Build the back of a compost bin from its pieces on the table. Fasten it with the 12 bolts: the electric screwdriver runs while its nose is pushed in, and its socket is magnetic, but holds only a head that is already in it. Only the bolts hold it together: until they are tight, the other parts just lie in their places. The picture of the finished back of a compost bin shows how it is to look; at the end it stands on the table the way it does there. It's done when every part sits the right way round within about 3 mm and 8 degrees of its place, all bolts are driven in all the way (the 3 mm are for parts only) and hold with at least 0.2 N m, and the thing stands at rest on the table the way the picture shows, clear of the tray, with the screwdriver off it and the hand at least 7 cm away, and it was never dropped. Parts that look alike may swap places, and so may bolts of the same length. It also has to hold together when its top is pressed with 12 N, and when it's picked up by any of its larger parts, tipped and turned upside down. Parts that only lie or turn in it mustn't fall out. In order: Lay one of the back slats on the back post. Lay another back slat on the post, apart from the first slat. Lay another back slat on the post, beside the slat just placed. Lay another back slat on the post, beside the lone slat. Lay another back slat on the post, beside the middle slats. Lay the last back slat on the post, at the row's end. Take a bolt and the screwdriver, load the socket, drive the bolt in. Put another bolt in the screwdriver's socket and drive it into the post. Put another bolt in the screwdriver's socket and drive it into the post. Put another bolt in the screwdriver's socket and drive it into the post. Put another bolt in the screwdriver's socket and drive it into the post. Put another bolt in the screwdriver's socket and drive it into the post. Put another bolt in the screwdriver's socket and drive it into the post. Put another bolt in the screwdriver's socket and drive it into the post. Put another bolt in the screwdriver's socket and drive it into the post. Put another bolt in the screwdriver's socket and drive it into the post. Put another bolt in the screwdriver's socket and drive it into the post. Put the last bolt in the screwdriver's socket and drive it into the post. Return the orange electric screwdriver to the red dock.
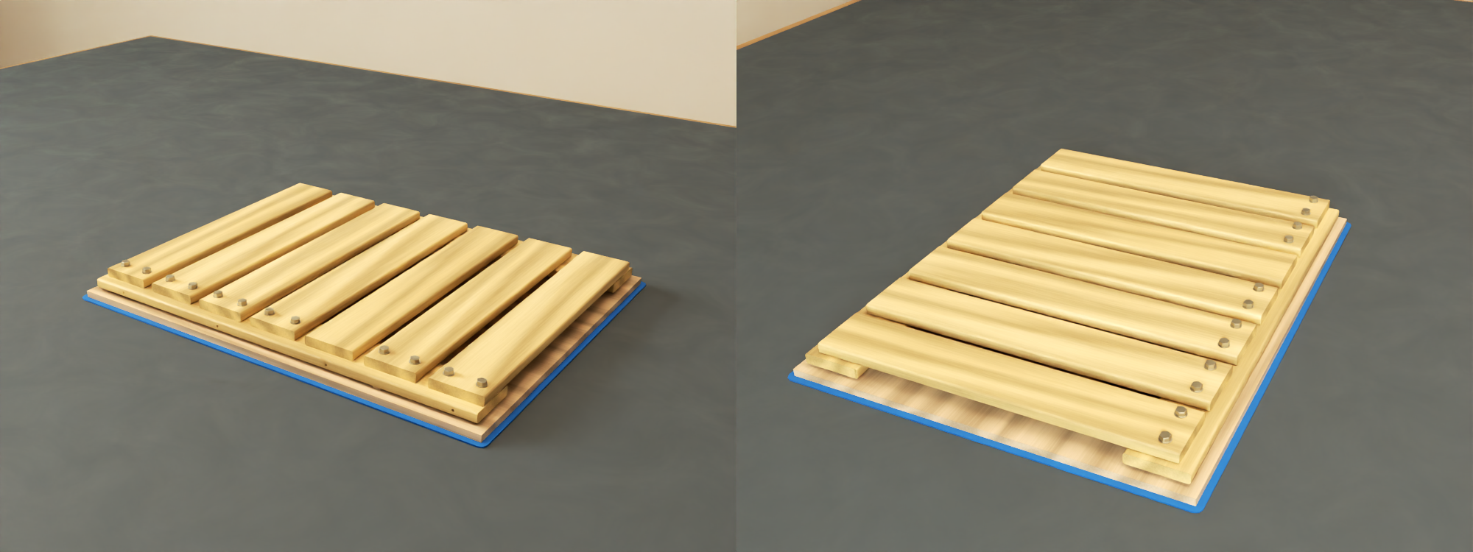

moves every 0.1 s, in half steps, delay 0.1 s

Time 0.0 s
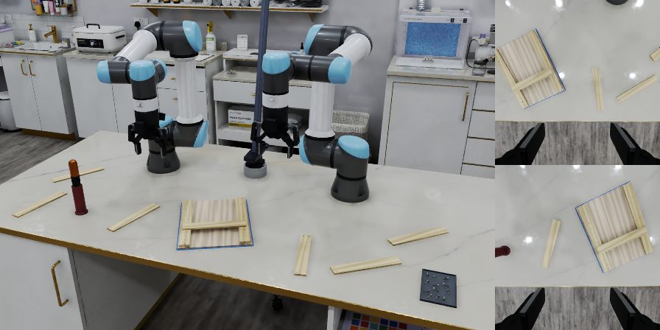C524 R421658618500600500594500466085 L522647589499600500594501466086

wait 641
L502502499
L506512499
L512528498500498500495
L522550495500496500500
L529572491500494500495
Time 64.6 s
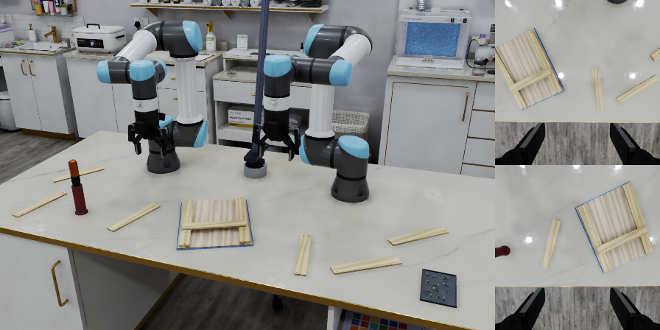C524 R421658618500600500594500466085 L524651588499600500595501467081

L535586490500494500500
L536594491500494500495
L537596489498492501500
L537596489497492499495
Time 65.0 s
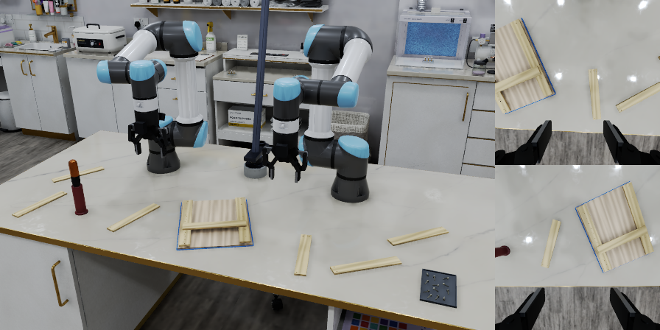C524 R421658618500600500594500466085 L531671586499600501596501472070

L539596488497492499500
L539596488497492499496
L538598486500494500500
L537592484498494501497
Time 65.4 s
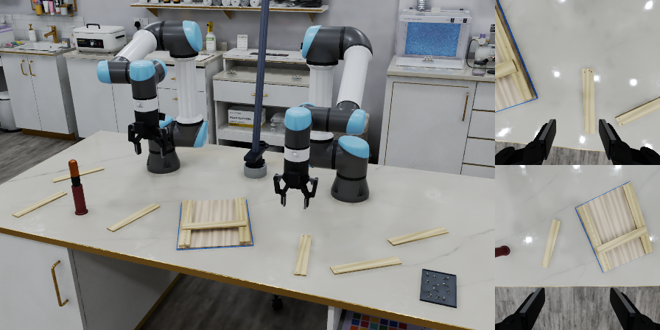C524 R421658618500600500594500466085 L540692583499600501597501478060

L531582490497494499500
L522568495497496499500
L514546497
L506526499
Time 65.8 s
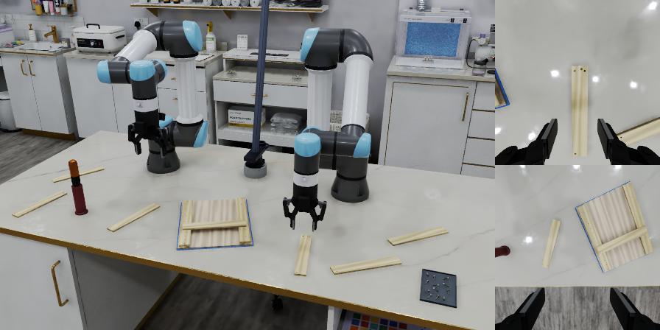C524 R421658618500600500594500466085 L546709581499600501598501481057

L503512501
L502504499500498500500
L500500500
hold
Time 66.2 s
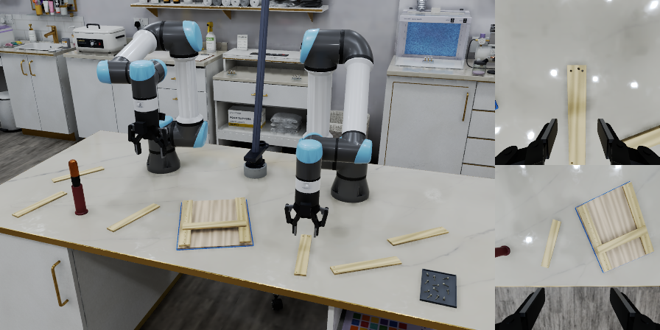C524 R421658618500600500594500466085 L546711581499600500598501482057

hold
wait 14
L499500498
L499504494
L498510485500500500495
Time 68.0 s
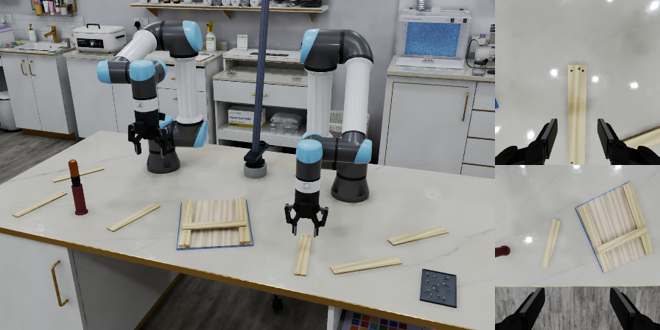C524 R421658618500600500594500466085 L546711581499600500598501482057

L495522475
L493532467
L491538468
L493536472499502498493
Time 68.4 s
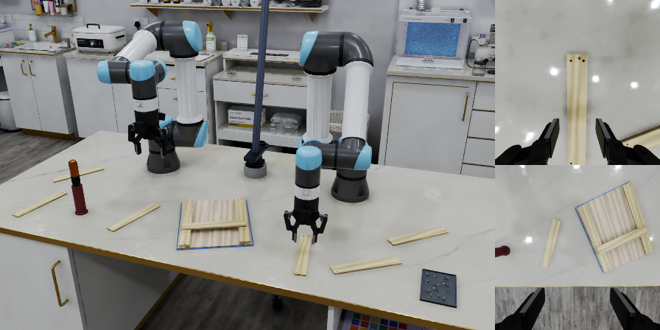C524 R421658618500600500594500466085 L545717575499600501598501482052

L496534484
L499528494498500501500
L499520498
L499510498
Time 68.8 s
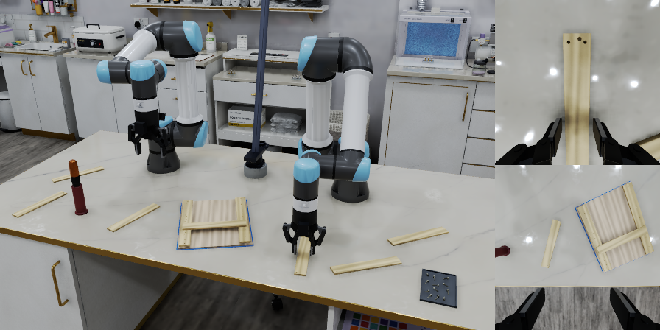C524 R421658618500600500594500466085 L544724572500600500598501481045

L500504500
hold
L500500500
hold
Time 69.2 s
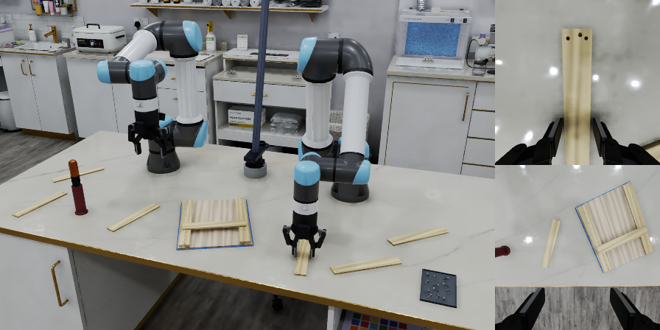C524 R421658618500600500594500466085 L544725571499600500598501481045

hold
hold
hold
L500502500500500500495
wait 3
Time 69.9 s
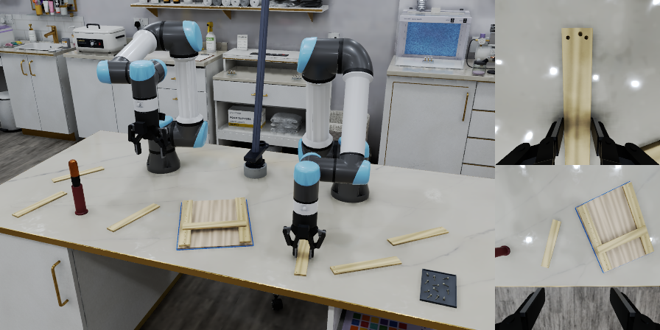C524 R421658618500600500594500466085 L544725572499600500598501481040

L500498500500500500491
hold
hold
hold
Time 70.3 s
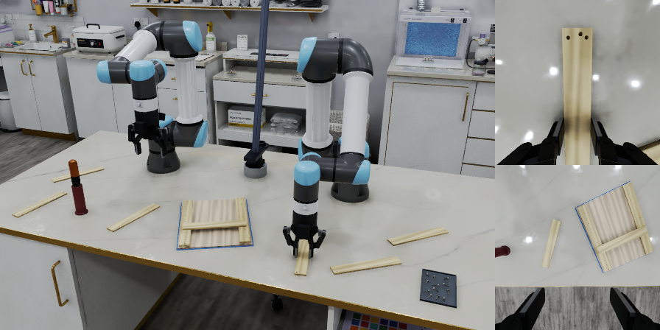C524 R421658618500600500594500466085 L544725572499600500598501481036

L500500500500500500493
L500500500500500500504
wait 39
R504502500498494501500 L500496500
R511504499492486502496 L500488500
R519506497484474504500 L500474500
R530510497476458506496 L498458501
R543514495469444510500 L492448502509496500500
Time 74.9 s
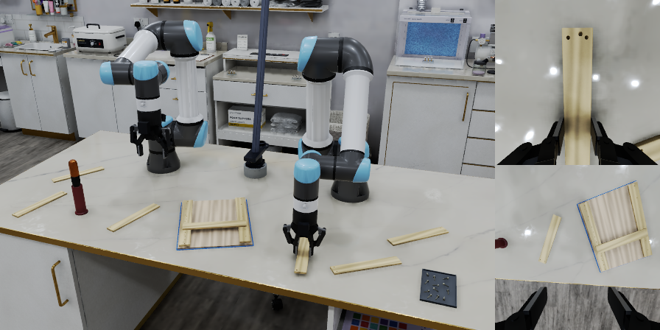C524 R424659617498600492598500481078 L544721572499600500598501481036

R551516492462436514496 L482440505518490499500
R553518493461434520500 L470440512533484498500
R554516495460436522497 L458440519546476497500
R552516494459436525500 L451442523556470494500
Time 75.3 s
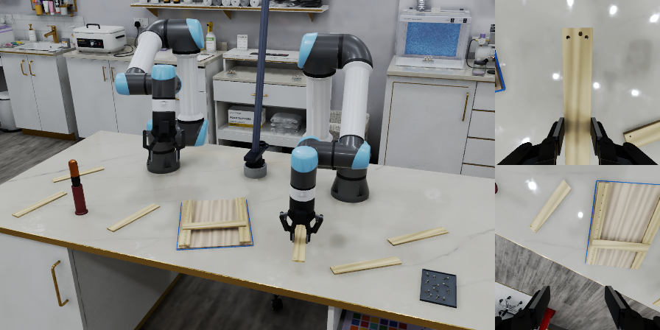C524 R435662616497594465596513526071 L539708574500599516600502491036

R551516492458436528497 L446440523563466490500
R551518492459440530500 L445442524565466485500
R552518494458444532496 L445440521565466477500
R553518496458446535500 L443440520565466473500
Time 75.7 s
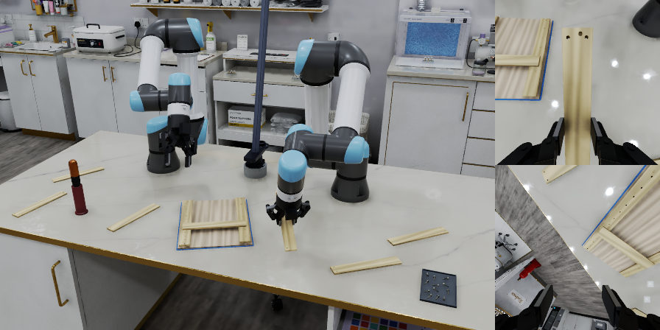C524 R446666614501579438569544557063 L528695579499583556598491515036

R553518496457448538497 L443440520567468468500
R552516494456452540500 L443448520564470462500
R553516493454454541497 L438456521564472458500
R549514489455462539500 L435468523562476454500
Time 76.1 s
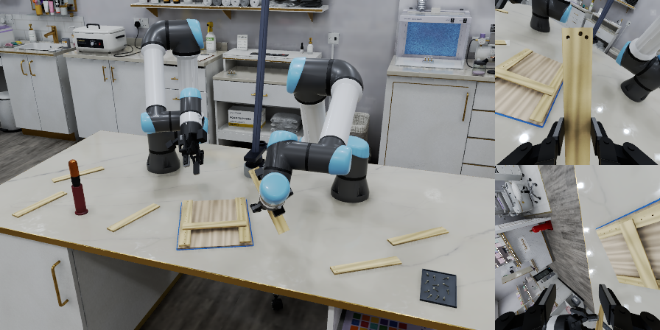C524 R457669614508557418528578556057 L515682583499551586587457526036

R546518484460468536500 L430480523560478451500
R536516478469476526500 L430492523557480450500
R525516475478484519500 L430500523558482447500
R514512476487492510500 L430504523557488446500
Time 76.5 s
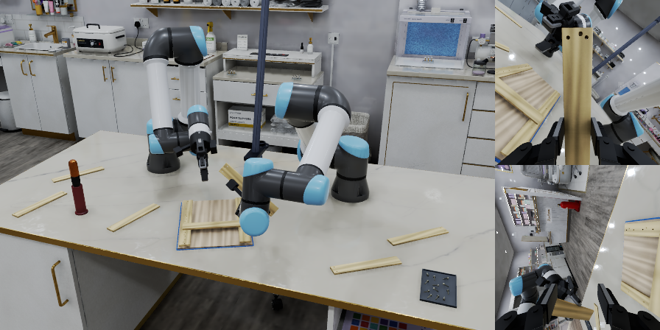C524 R466672610516537409497593537057 L501678588496513599560421512036

R507512480 L427506520555490442500
R502506487497498499500 L430506518550494445500
L436506517544496448500
L452504513535496460500
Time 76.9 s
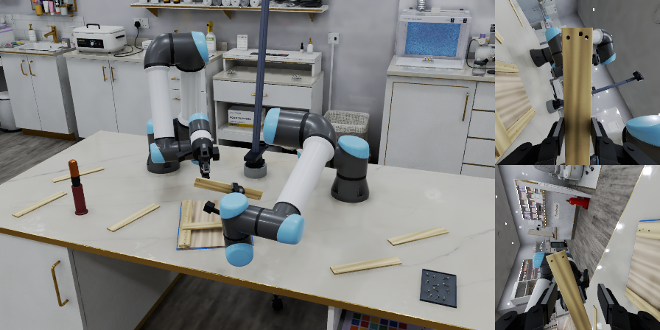C524 R467674607517534407494594533057 L485679593489479597523405482036

L468502509526498472500
L482502505514498483500
R502500499 L492502502506500494500
hold
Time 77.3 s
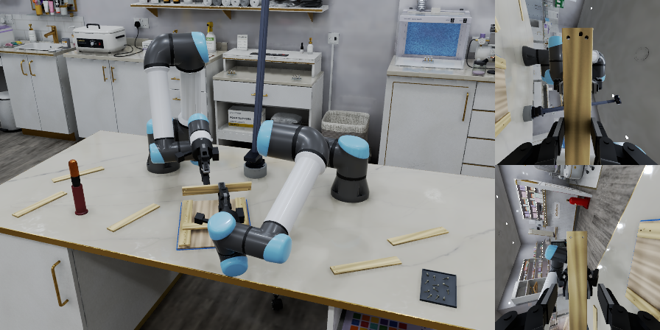C524 R467674607517534407494594533057 L480679594483466593506406467036

hold
hold
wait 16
R499502498
R501504493
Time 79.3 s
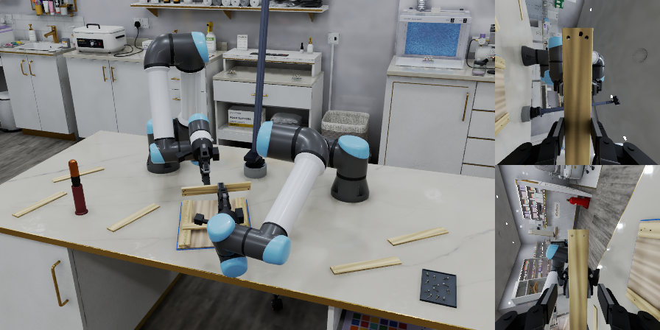C524 R467674606517534407494594533057 L479679594483466592506406466036

R504506486500500500491
R504508479
R506510474
R505512472
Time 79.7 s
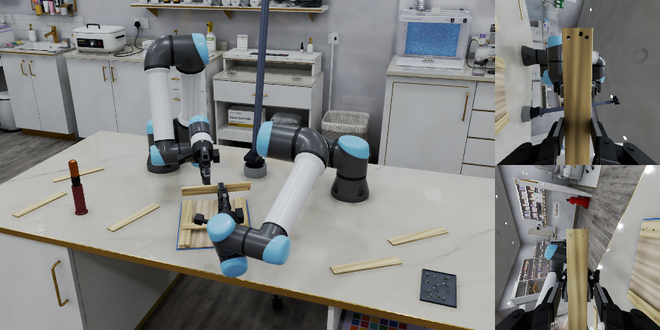C524 R468675603517534407494594533048 L479679594483466592506406466036

R506512474
R505506481
R504504486
R502502492
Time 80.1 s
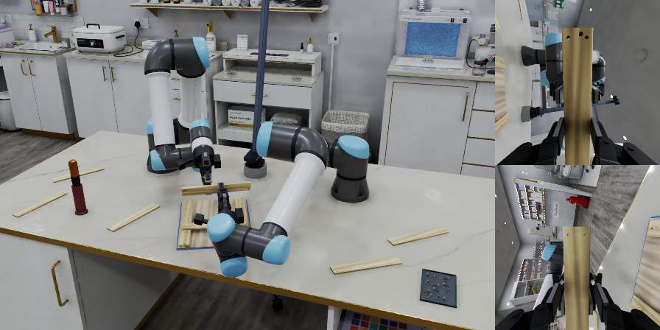C524 R469677598517534407494594533048 L479679594483466592506406466036

R501504497
R500502500
hold
R500500500500500500491
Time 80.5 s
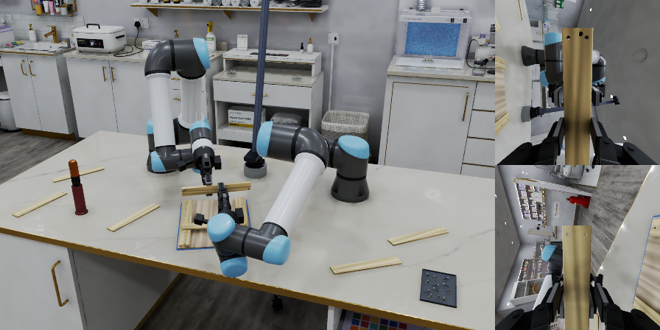C524 R469678597517534407494594533048 L479679594483466592506406466036

hold
hold
hold
R500500500500500500492
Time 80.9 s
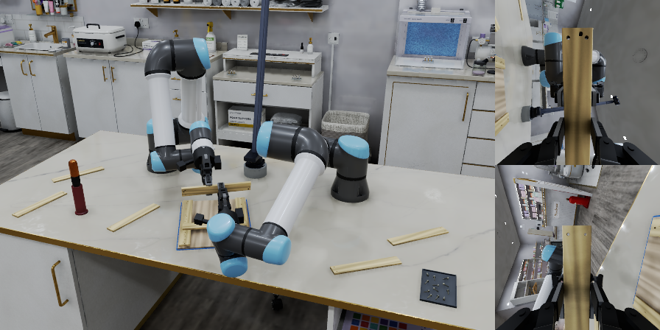C524 R469678597517534407494594533039 L479679594483466592506406466036

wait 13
L500500500500500500516
hold
hold
hold
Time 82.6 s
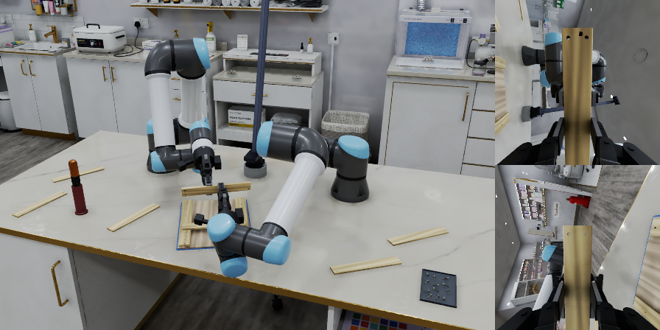C524 R469678597517534407494594533036 L479679594483466592506406467036

hold
hold
hold
L502502495
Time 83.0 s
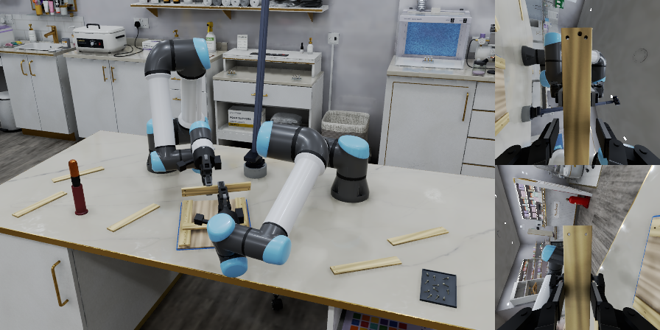C524 R469678597517534407494594533036 L479679594483466592506406467053

L503504485
R499498503 L505510472500498500500
R498496508 L508516457499498503500
R496500514507500501500 L522520453495496512500
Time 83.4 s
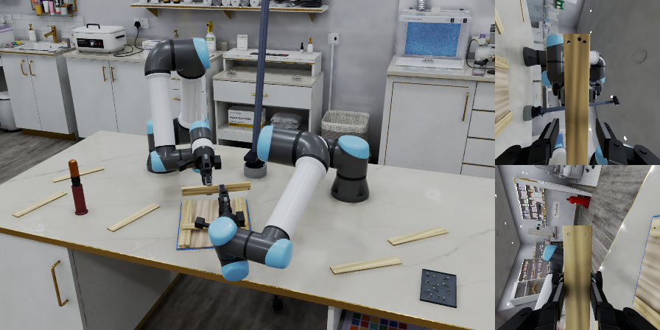C524 R469677598517534407494594533036 L480681588483467593507406467053

R495510516517500502500 L537520463488490523500
R494522515532502505500 L556516478479484537500
R494538510550502507500 L571514495470480549500
R495552507562502509500 L583514505463478557500
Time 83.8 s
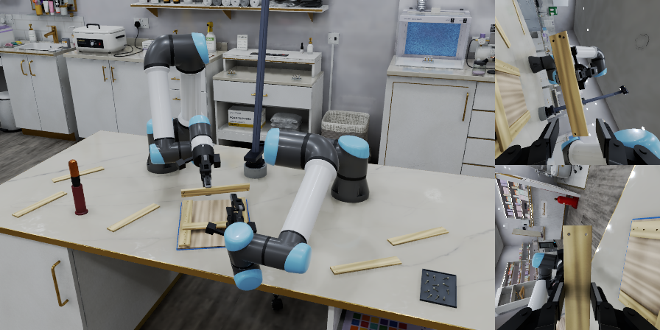C524 R468683600515554417492584553036 L492685583480475595535408483053

R496562505572502510500 L589514508459478562500
R495564503578504512500 L593514510456480561500
R495564503579504511500 L593514510452484558500
R496560505577506510500 L588514511450488555500
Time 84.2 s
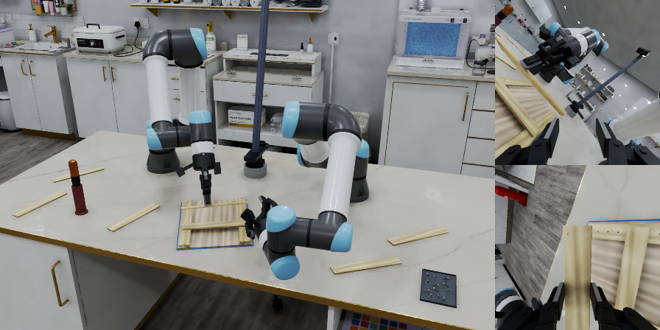C524 R467697600508590457488543589036 L512689585472493596572433517053

R496562505577506510500 L589512512450490555500
R496558505564504508500 L589512512449494551500
R494558506552504508500 L591512511448496550504
R497552504535504506500 L588512511448498547500
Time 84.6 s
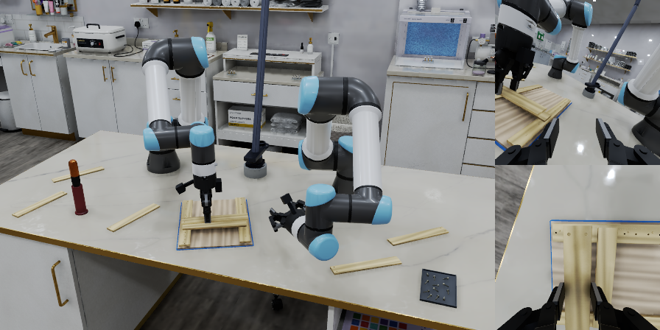C524 R466710601500600504491496599036 L532691588463515592589478540053

R498546501520502503500 L590514510446500543500
R499534498 L591512511444504540500
R499522498502500499500 L589512512445506537500
R500512500 L590512510446510535500
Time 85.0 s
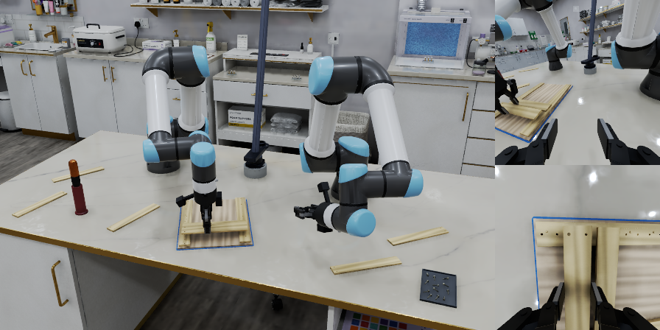C524 R466718601499599514492486599036 L551695590455537581589523539057

L591512507446512530500
R500500500 L588512506446514526503
L587512509446516523500
L587512509444520519497
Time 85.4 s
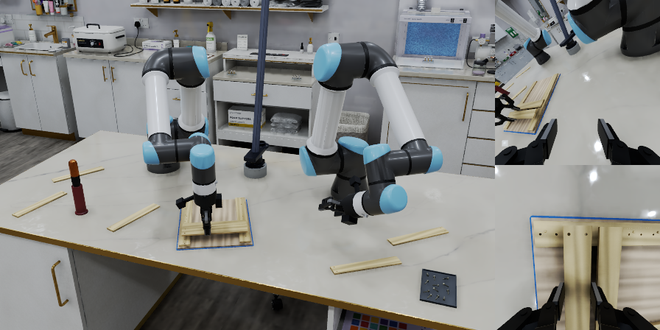C524 R466718601499599514492486599036 L571698592452557567583554514059

L586510507447520516500
L588510506449522510500
L589512508451524507500
L590510510452526504500
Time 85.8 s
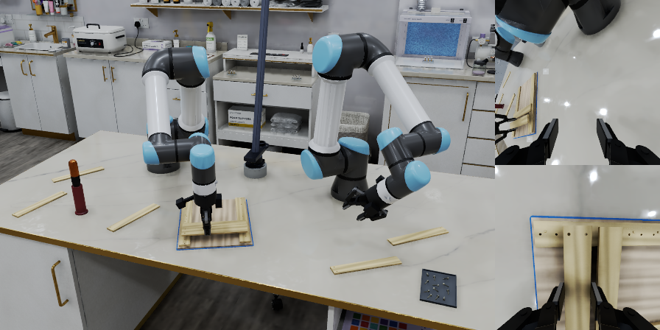C524 R466718601499599513492487599036 L591700594454574548576561478055

L591510511454528500500
L591510511456530495500
L592510509457530492505
L592510509462530489500
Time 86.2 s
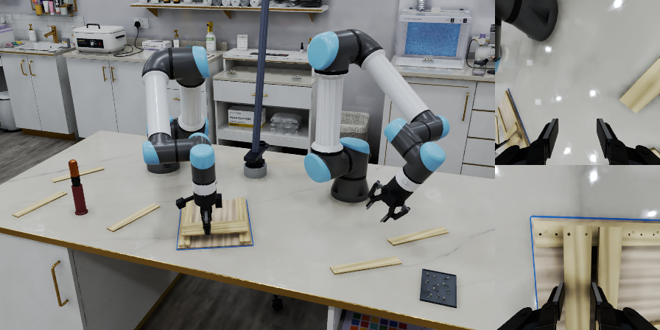C524 R466718601499599513492487599036 L611703596463588529568547443055

L592512509464532485500
L593512508467534482497
L592510509470532480500
L590512510474532478500
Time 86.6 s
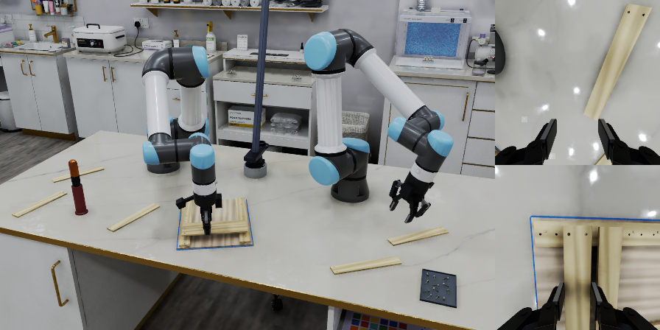C524 R466718601499599513492487599036 L631705599478597513555523420057

L590512510477532474500
L577514507482528476500
L563516506488524479500
L543518504491516484500
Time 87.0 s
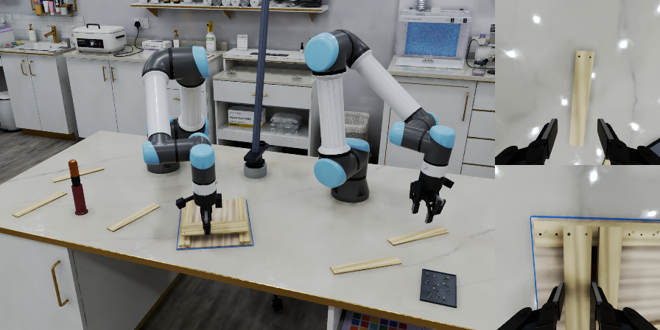C524 R466718601499599513492487599036 L648709601495600502538504407057

L525514500494508490500
L509510500
hold
hold
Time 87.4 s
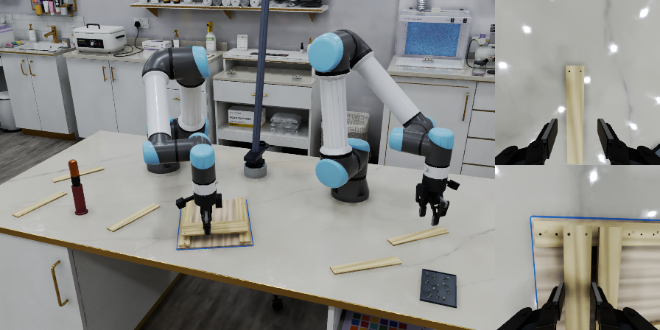C524 R466718601499599513492487599036 L651711601500600499535499406057

L500500500
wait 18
R501502502
R499506503
R499508503
R500508504501500502500
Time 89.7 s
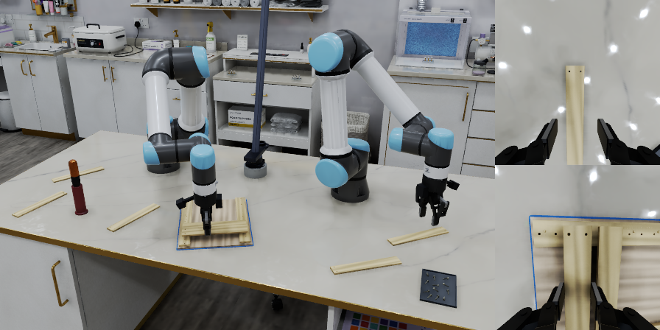C524 R466719601499599513492487599036 L651711601500600499535499406057

R500506504
R499504503
hold
R500502500
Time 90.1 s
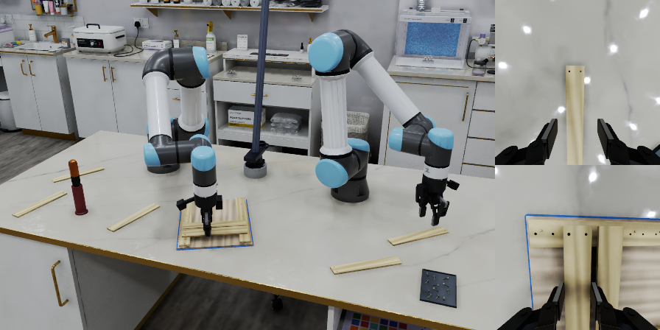C524 R466720602499599514492486599036 L651711601500600499535499406057

R500502500500500500515
R500502500500500500505
hold
hold
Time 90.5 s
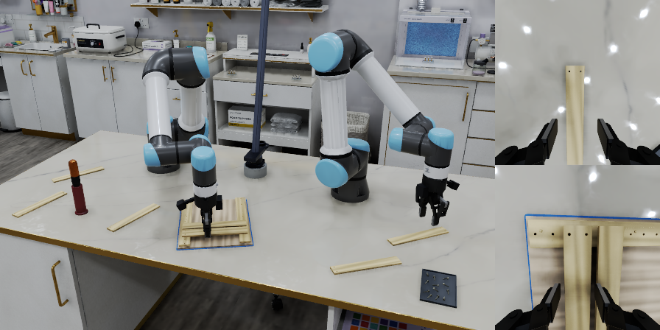C524 R466720602499599514492486599041 L651711601500600499535499406057

hold
R498498501
R498496501
R499496503
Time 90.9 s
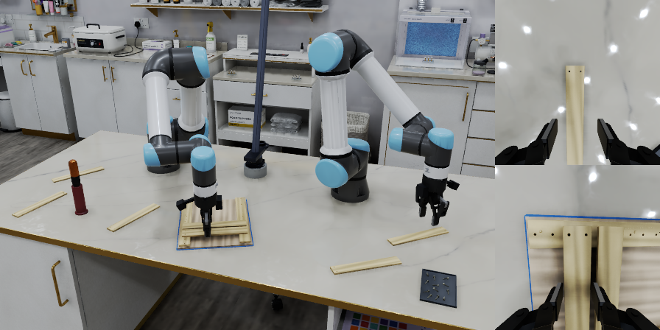C524 R466720602499599514492486599041 L651711601500600499535499406057

R500500504
R500502504
R500502504
R500500504
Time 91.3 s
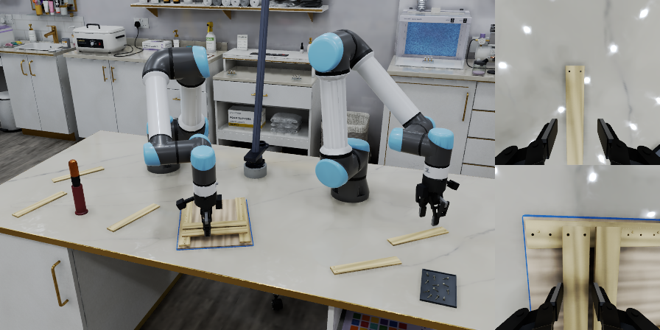C524 R466720603499599514492486599041 L651711601500600499535499406057

hold
R499500503
hold
R500500500
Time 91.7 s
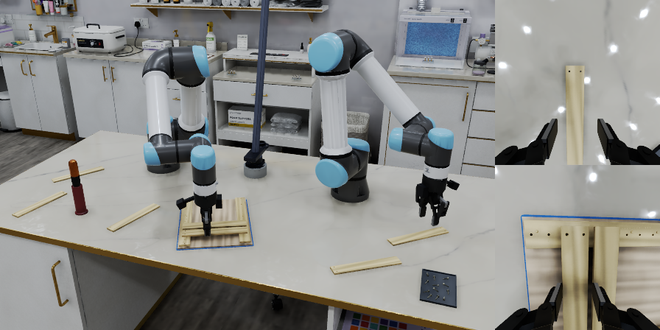C524 R466720603499599513492487599042 L651711601500600499535499406057

R500500496502500499506
R502494495502500499503
R501486497500500500511
R502472499
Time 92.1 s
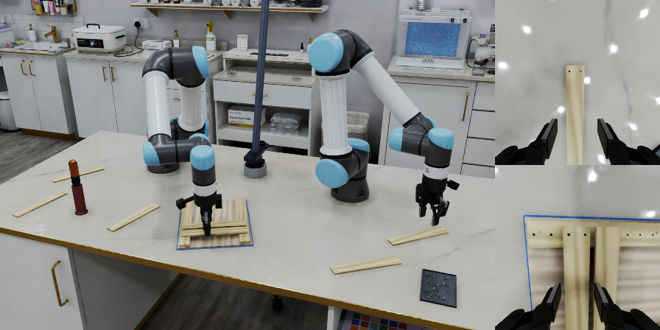C524 R466719603499599514492486599053 L651711601500600499535499406057

R501462497500500500504
R501464497
R499476498
R498488501
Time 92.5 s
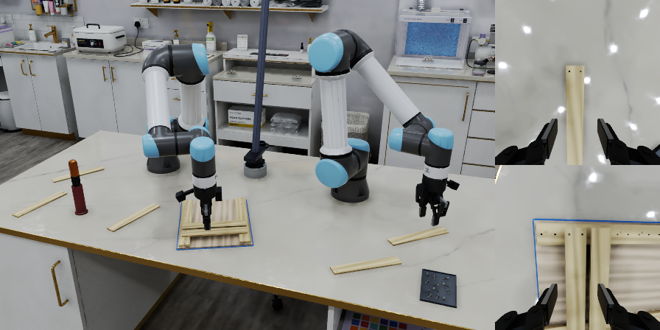C524 R466712602499599514492486599057 L651711601500600499535499406057

hold
R500500500
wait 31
L500502500
L500508500
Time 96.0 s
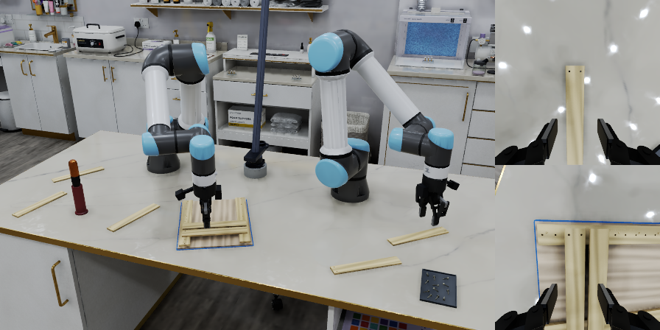C524 R466711602499599514492486599057 L651711601500600499535499406057

L498514501500502500495
L495526503
L495536503
L497540504
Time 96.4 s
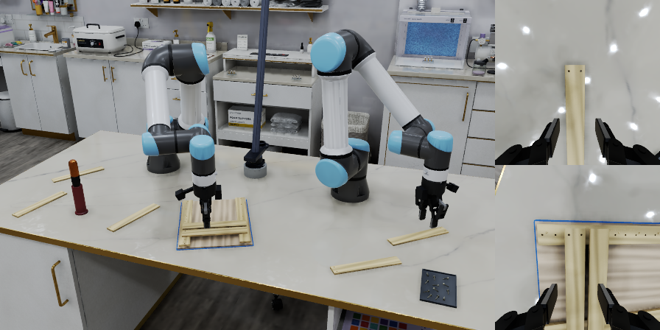C524 R466711602499599514492486599057 L650715601499600500534500406052

L497542504500498500493
L499532503
L498522501
L500514500
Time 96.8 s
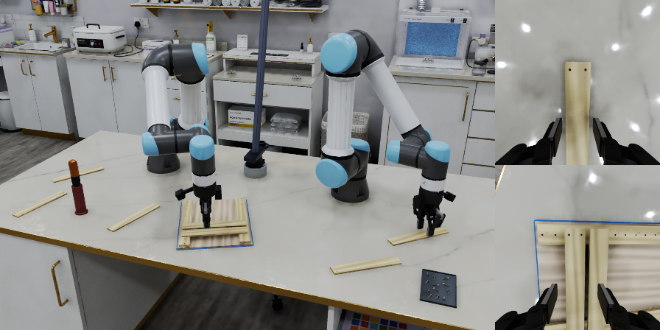C524 R466711602499599514492486599057 L650723602499600500535500406045

L500508500
hold
L500500500500500500504
hold
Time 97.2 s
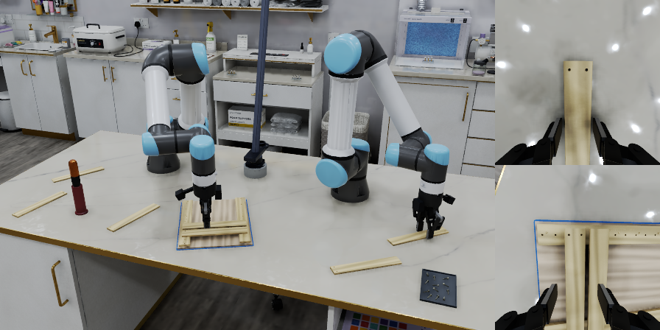C524 R466711602499599514492486599057 L650725602499600500535500406045

L500500500500500500495
L500502500
hold
hold
